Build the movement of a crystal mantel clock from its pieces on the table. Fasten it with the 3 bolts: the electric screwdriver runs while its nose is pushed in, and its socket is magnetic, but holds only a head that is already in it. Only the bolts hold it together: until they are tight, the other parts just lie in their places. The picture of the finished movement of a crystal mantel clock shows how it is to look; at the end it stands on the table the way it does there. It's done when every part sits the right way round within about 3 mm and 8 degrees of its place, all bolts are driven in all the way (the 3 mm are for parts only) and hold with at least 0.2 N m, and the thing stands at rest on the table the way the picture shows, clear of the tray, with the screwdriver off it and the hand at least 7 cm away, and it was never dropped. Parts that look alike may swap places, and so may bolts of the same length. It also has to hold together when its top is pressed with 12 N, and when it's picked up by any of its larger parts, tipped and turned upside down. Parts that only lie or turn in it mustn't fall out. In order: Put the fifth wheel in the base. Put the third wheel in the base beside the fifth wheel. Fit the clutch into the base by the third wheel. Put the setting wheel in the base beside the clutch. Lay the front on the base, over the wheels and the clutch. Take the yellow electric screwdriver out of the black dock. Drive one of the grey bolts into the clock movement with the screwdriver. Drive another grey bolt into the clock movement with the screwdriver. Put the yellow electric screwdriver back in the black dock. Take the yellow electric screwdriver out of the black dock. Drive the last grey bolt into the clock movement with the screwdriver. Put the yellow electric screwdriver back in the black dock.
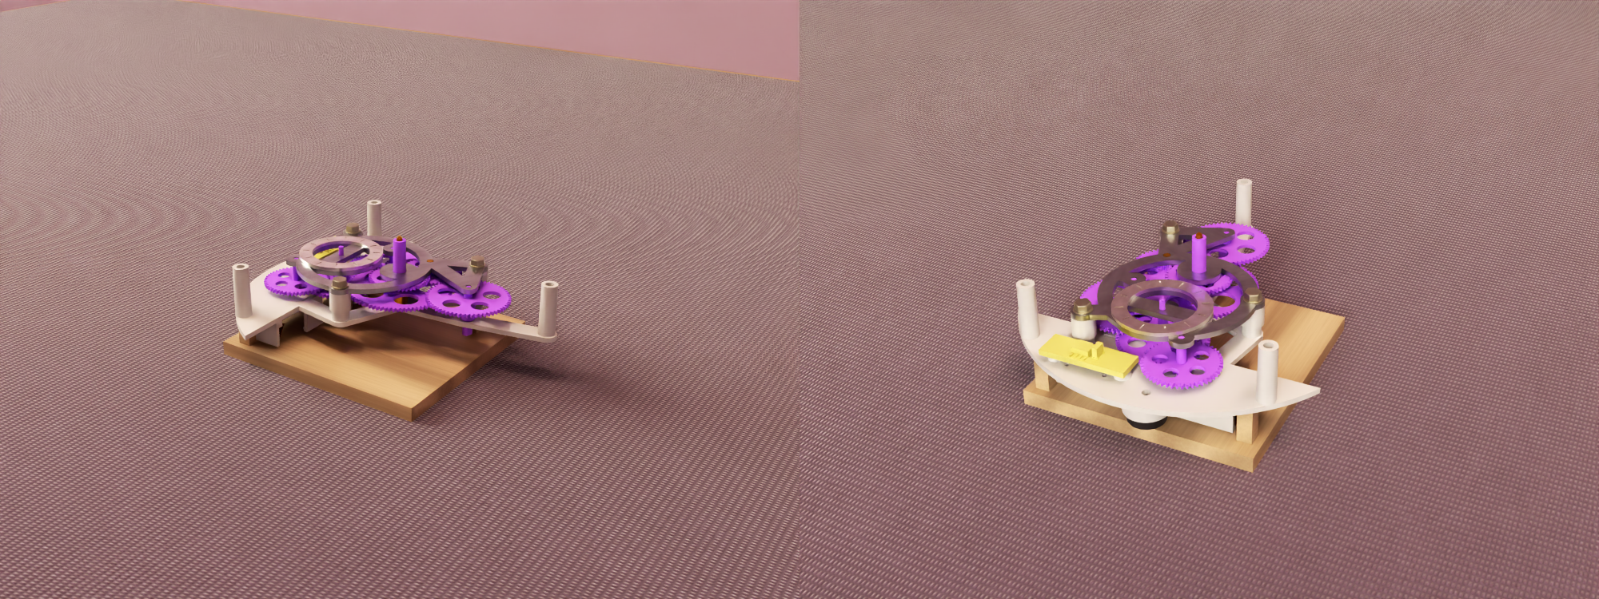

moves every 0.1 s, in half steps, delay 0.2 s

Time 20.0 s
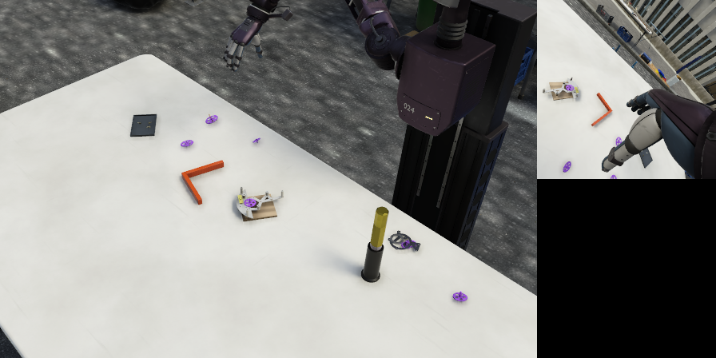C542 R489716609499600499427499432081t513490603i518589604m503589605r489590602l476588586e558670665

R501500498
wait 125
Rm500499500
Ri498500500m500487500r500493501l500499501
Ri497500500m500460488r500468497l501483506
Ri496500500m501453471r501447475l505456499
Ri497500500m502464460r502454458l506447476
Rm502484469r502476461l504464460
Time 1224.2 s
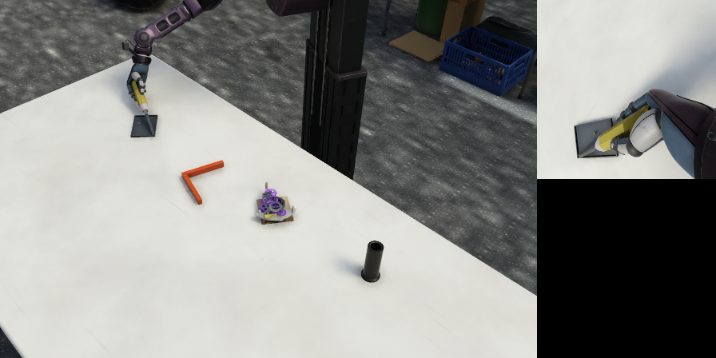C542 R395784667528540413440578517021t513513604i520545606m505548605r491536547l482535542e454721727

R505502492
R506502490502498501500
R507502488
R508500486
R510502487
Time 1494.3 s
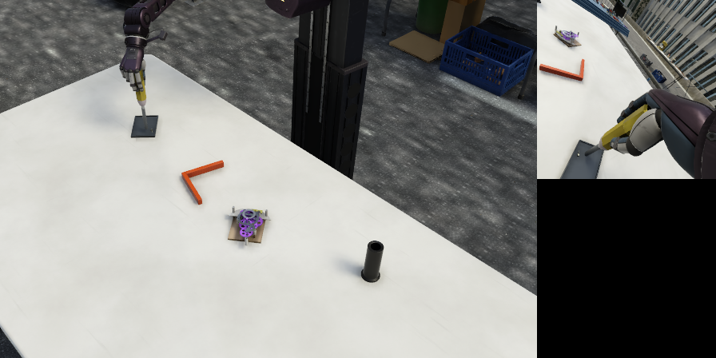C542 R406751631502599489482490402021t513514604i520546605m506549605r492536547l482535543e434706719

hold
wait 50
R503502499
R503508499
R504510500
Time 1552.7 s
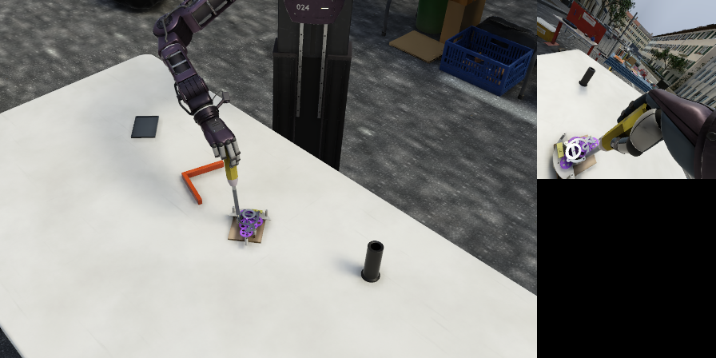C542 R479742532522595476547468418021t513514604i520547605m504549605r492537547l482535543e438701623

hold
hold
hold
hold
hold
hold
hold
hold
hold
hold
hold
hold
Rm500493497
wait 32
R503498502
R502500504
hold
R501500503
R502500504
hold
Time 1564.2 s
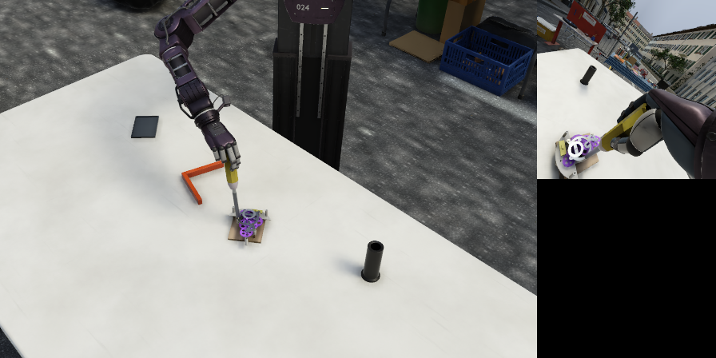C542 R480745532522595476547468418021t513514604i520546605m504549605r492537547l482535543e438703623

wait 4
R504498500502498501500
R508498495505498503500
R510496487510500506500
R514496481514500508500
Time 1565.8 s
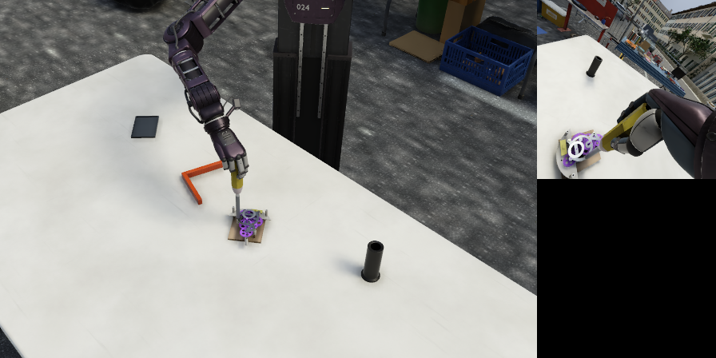C542 R484745525511599493551488415021t513514604i520546605m504549605r492537547l482535543e447699610

hold
hold
hold
Rm501493497
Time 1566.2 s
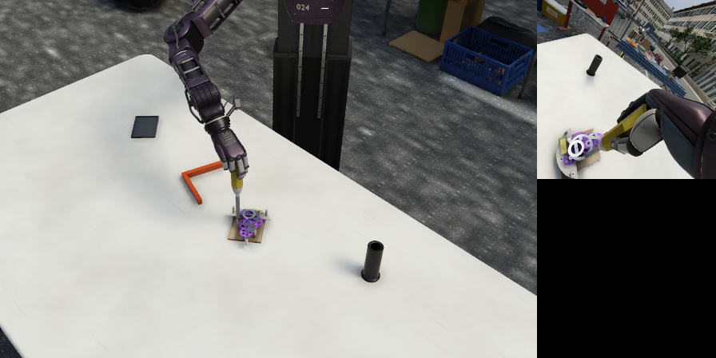C542 R484745525511599494551489414021t513514604i520546605m504549605r492537547l482535543e447699609

hold
Re513526506
hold
hold
hold
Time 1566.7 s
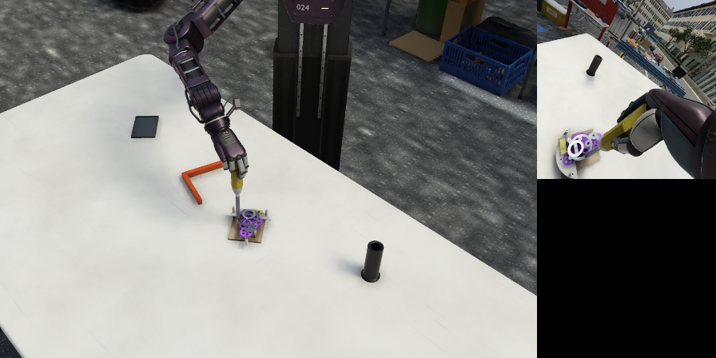C542 R484745525511599493551489415021t512514604i520546605m506549606r492537547l482535543e447701610

R503498502
hold
Rt501512498
hold
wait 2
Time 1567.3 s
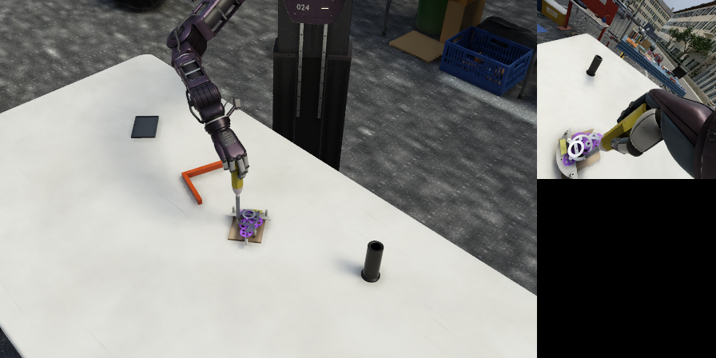C542 R484745525511599493551489414021t512514604i520546605m506549605r492537547l482535543e448703610

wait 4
Rm499492496
hold
Rt501512498
hold
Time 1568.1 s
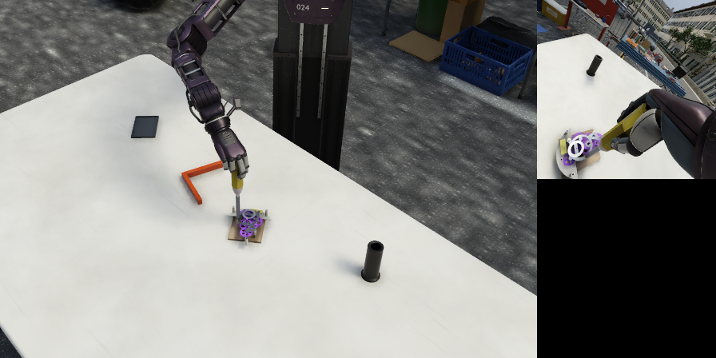C542 R484745525511599493551489414021t513514604i520546605m506549605r492537547l482535543e448703610

hold
hold
hold
hold
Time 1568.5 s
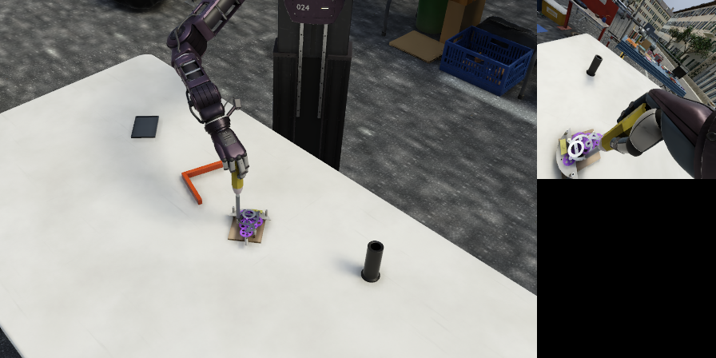C542 R484745525511599493551489414021t513514604i520546605m506549605r492537547l482535543e448703610

hold
hold
hold
hold
hold
hold
hold
Ri500497499
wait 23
R503498495
R506498487
R508498484
R509498482
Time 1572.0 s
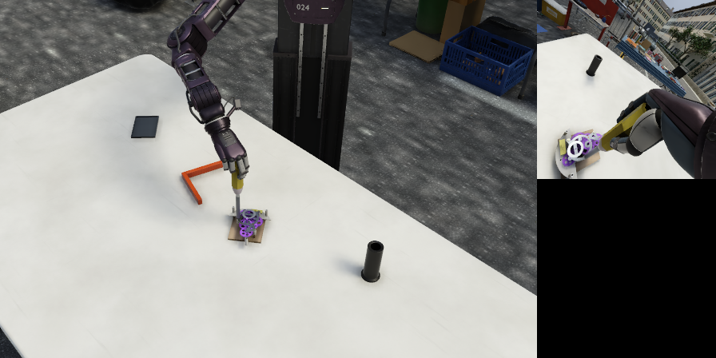C542 R484745524511599493551489415021t514514604i520546605m506549605r492537547l482535543e449703610

R508498484
R506496483
R506496483
R506496483
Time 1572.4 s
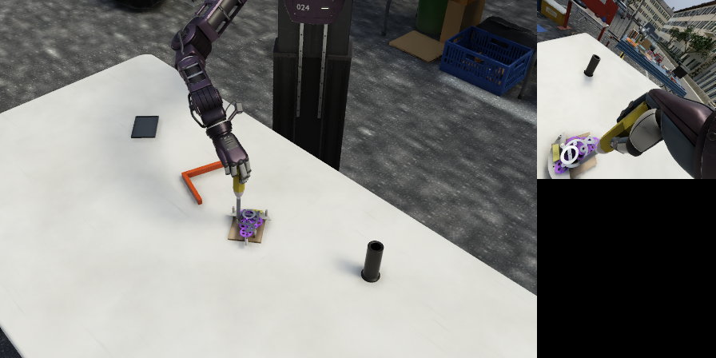C542 R485745520511599494551489414021t514514604i520547605m506549606r492537547l482535543e452702606

R504496493
R501496506
R499496513
R498498518
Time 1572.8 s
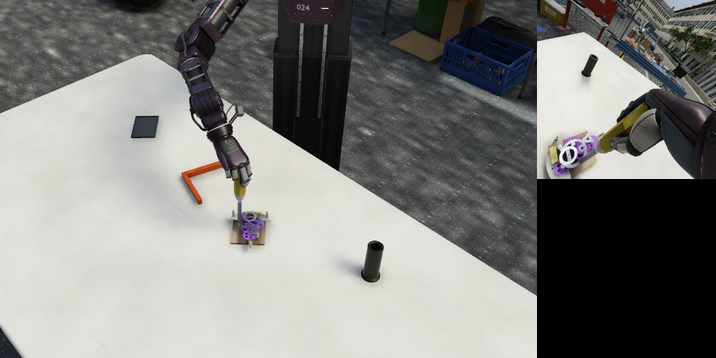C542 R486745518511599494551489414021t514514604i520547605m506549606r492537547l482535543e455702604

hold
hold
hold
hold
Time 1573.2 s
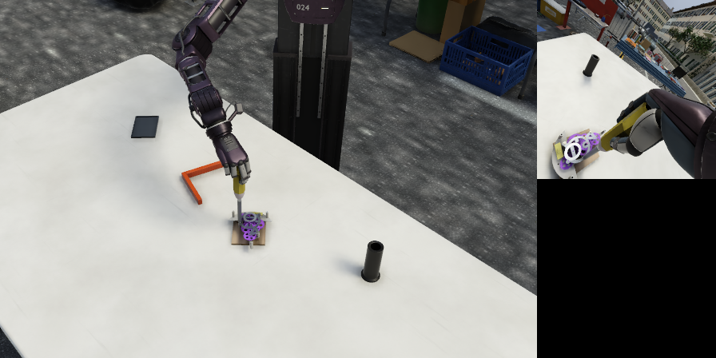C542 R485745520511599493551489414021t514514604i520546605m506549605r492537547l482535543e452702606

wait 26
Ri499497499
hold
hold
hold
hold
hold
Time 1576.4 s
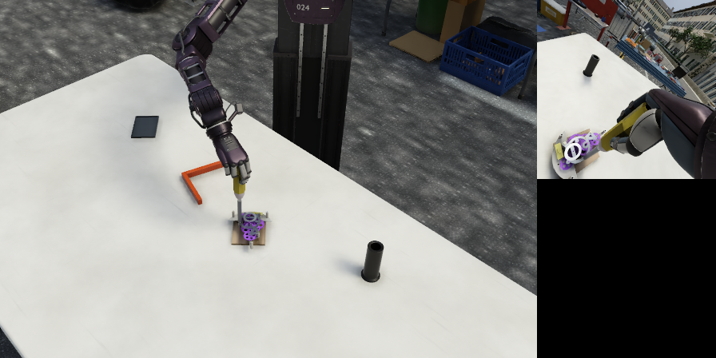C542 R485745520511599493551489414021t514514604i520547605m506549605r492537547l482535543e452702606

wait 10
Rt499511498
hold
hold
hold
hold
hold
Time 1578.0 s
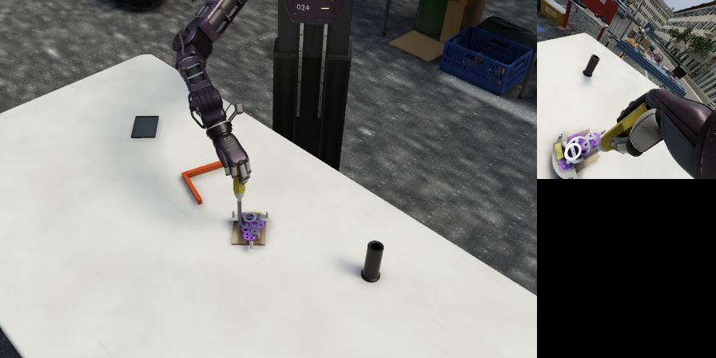C542 R485745520511599493551489414021t514514604i520546605m506549605r492537547l482535543e452702606

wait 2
R502496504
R500496507
R499498513
R498498515
R499496513
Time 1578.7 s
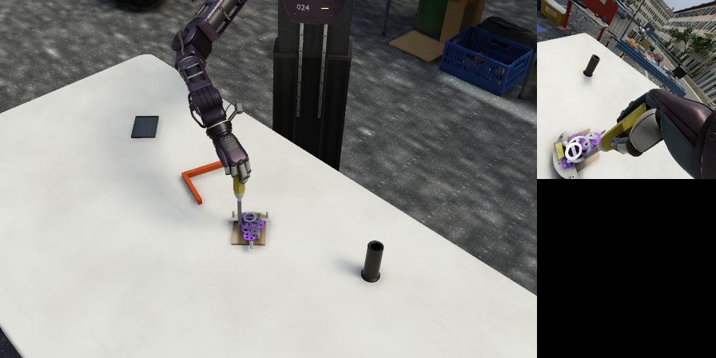C542 R485745521511599493551489415021t513514604i520546605m506549605r492537547l482535543e452702606

hold
R502498504
hold
R502498504500500500500
